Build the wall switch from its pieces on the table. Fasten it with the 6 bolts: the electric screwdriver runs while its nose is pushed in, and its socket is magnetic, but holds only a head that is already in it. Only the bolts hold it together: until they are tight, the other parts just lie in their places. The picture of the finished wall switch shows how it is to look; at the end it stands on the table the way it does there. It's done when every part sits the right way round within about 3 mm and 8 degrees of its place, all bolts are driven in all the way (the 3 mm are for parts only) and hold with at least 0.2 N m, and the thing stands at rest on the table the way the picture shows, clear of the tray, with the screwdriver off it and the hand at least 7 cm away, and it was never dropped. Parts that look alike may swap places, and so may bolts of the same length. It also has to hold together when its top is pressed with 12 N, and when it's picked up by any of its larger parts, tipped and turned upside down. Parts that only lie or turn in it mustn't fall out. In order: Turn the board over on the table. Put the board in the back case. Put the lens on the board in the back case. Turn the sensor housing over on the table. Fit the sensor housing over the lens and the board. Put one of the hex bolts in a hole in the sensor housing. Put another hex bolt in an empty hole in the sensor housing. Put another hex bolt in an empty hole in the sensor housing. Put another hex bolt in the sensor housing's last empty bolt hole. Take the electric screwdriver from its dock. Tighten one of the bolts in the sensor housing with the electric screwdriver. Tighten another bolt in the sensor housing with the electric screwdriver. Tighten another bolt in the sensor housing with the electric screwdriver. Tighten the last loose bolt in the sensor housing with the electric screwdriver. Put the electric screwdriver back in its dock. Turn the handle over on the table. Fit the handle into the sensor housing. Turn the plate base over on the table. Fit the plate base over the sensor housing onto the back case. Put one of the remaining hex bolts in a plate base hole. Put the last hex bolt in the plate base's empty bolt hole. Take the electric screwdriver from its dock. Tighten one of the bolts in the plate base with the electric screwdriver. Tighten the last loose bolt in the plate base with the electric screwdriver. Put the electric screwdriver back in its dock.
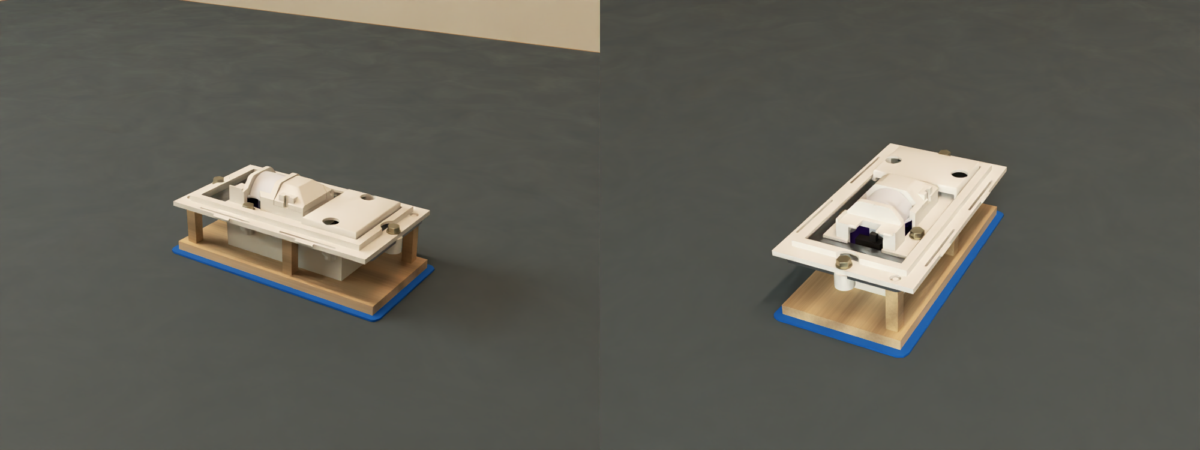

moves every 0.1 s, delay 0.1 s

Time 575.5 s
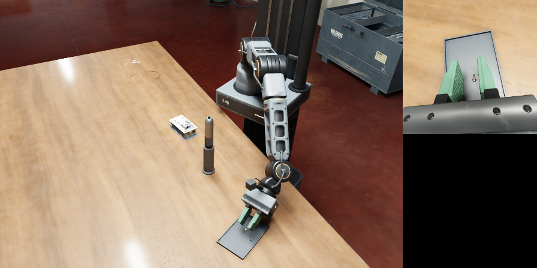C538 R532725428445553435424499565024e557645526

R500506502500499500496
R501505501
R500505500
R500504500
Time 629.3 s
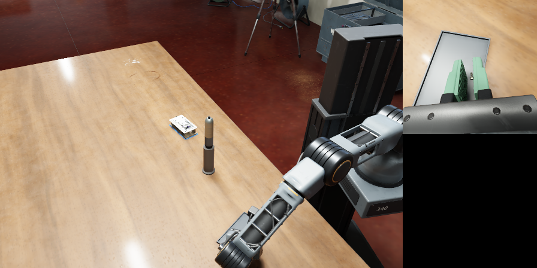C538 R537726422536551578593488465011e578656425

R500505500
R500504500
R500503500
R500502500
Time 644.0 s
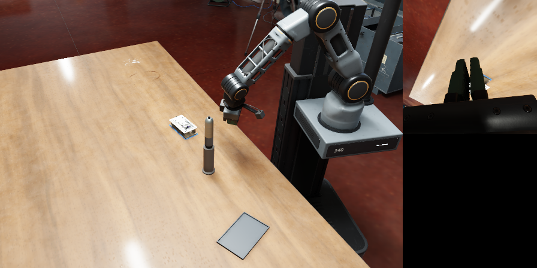C538 R526702531502595531466530411006e588598528

R447517518496523517500
R449518520496521515500
R452519521495519514500
R455521521496518513500
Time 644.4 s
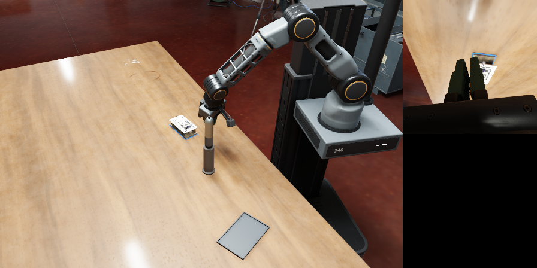C538 R502711540488596526431511429006e573610533

R464524519497515510500
R474525516498511508500
R487522509
R496518502
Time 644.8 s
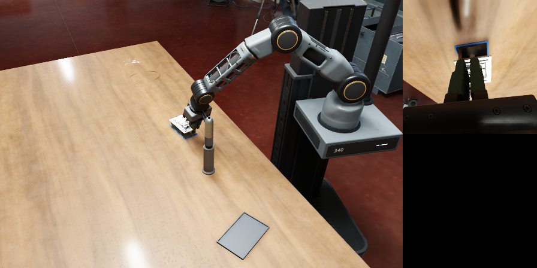C538 R491720547482595525419500441006e566618535

R500510498
R500504499500500500500
R500500500
hold
hold
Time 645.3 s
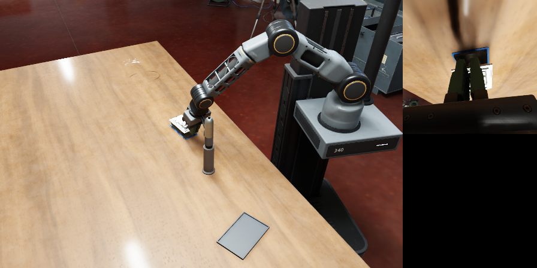C538 R491723547481595525419500441006e564621536

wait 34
R500501500
R500502499
R500503499
R500503500
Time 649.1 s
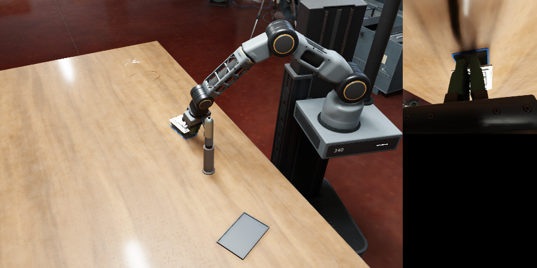C538 R491724546481595525419500441006e564622536

hold
R500502500
R500502500
R500502500
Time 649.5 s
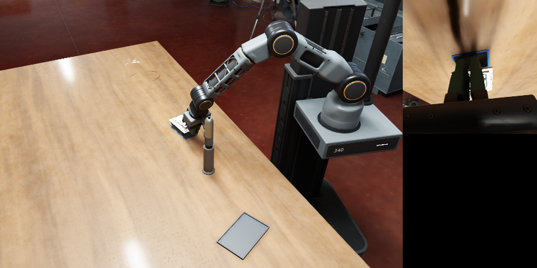C538 R491725546481595525419500441006e564622536

R500500500
hold
hold
hold
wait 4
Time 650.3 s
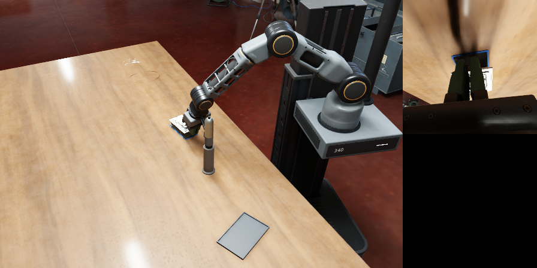C538 R491725546481595525419500441006e564622536

R500501500
R499501500
R500502499
hold
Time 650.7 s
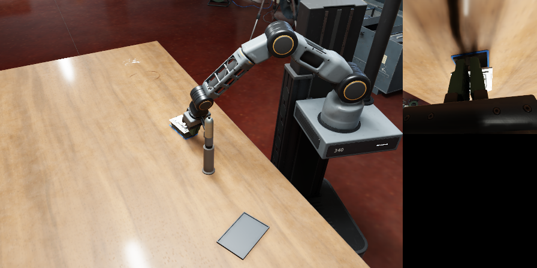C538 R491725546481595525419500441006e564623535

R501501500
hold
R501501500
R501501501
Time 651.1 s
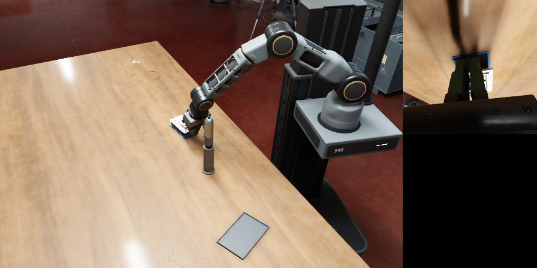C538 R491725546481595525419500441006e563623536

R500502501
R500502501
R499502500
hold
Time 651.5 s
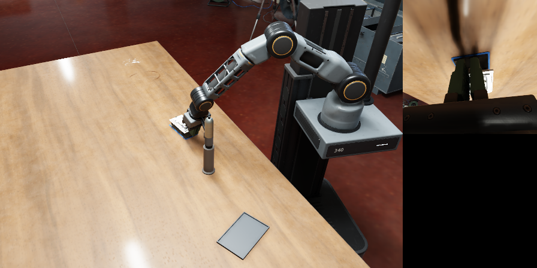C538 R491726547481595525419500441006e563623536

hold
R500501499
hold
hold
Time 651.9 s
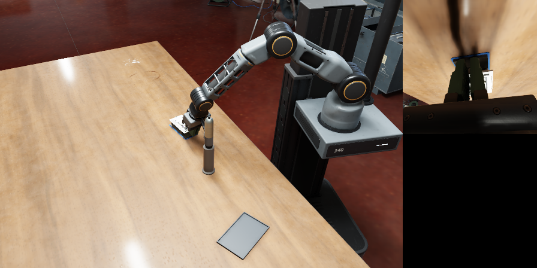C538 R491726547481595526419500441006e563623535

R501501500
hold
hold
hold
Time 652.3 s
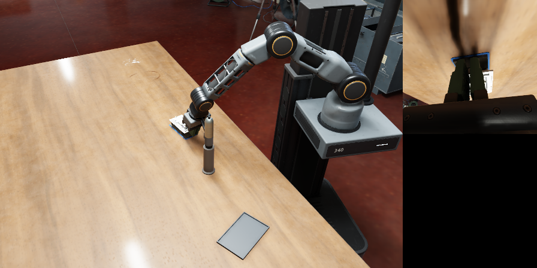C538 R491726547481595525419499441006e563623536

hold
hold
R500501500500500500514
R500501500500500500506
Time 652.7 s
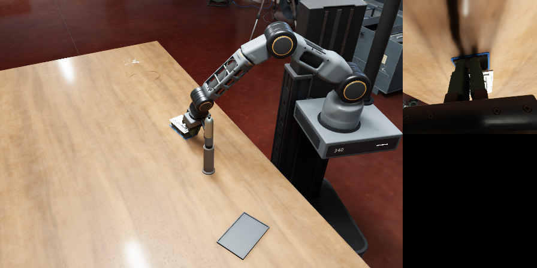C538 R491726547481595525419499441006e563623536

R500500500
hold
hold
R500500500500500500496
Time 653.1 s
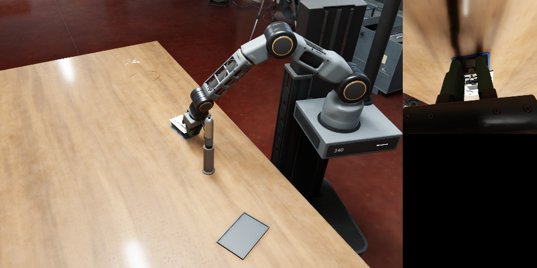C538 R491726547481595525419500441017e563623536

hold
hold
hold
hold
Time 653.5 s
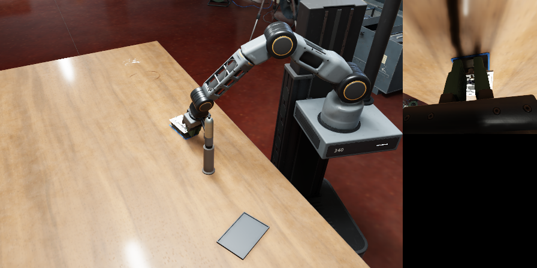C538 R491726547481595525419500441016e563623536

R500499500500500500496
hold
hold
R500500500500500500506
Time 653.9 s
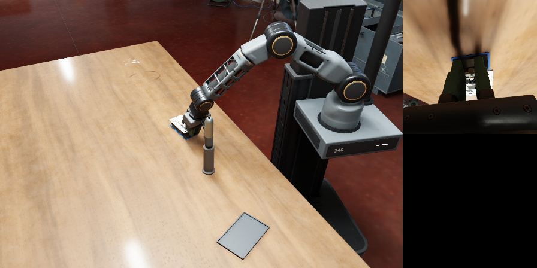C538 R491726547481595525419500441016e563623536

hold
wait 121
R500498500
R500490500
R500478500
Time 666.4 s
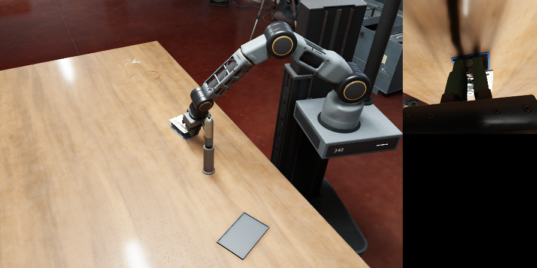C538 R491726547481595525419500441012e563623536

R498465499500502500500
R495455497499504500540
R494450494499507500540
R494446491498508500540
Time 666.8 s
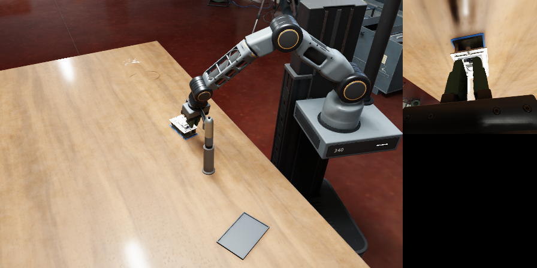C538 R489710546482595525417499444012e569615535

R496445488497509499540
R498446485496509499536
R502447482495509499500
R506448479494508499500
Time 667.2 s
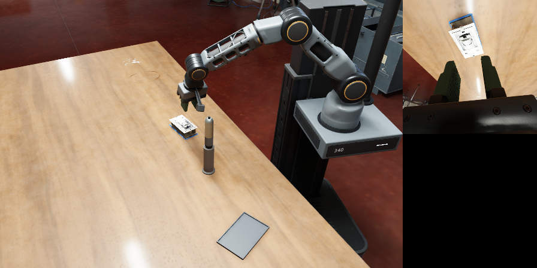C538 R488689541485596524411497455038e573610534

R509450476492508498500
R511452473491507498500
R515455468489506497500
R518460464488505496500
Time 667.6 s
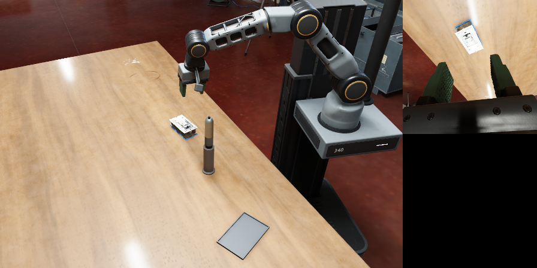C538 R492666530490599513406494467056e581603532

R520470458485505494500
R520483453484504493500
R520501451483504493500
R519518451483505492500
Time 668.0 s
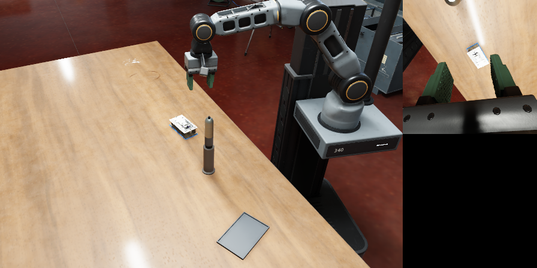C538 R499655514497600495404495473056e584601530

R514529462487505493500
R510532473491504495500
R506528486495503497500
R503520495
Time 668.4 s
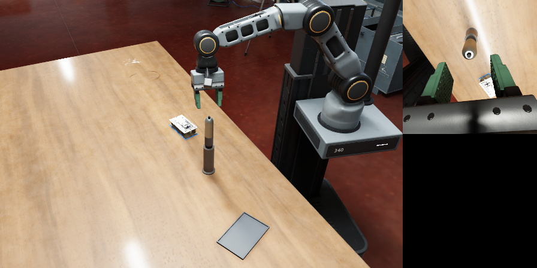C538 R506666497505597476402500481056e584601527

R501511500
hold
hold
hold
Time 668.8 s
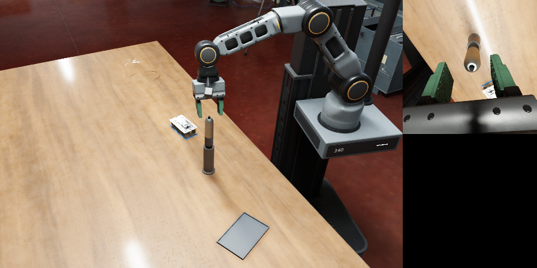C538 R506670497506597475402501481056e584602527

hold
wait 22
R500506500
R500517499
R500527500
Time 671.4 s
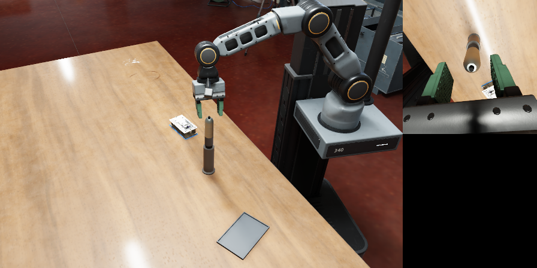C538 R506671497505597475402501481056e583602527

R499532501499500500500
R499530501
R500525500
R500517499
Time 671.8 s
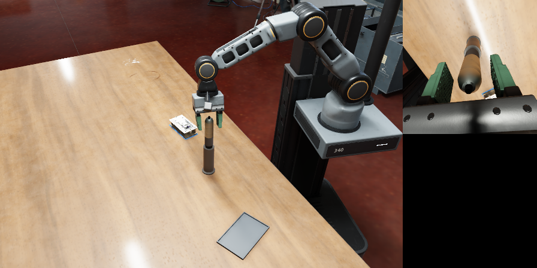C538 R506685497506596474402501481056e580605526

R500508500
R500503500
hold
R500500500
R500500500500500500460
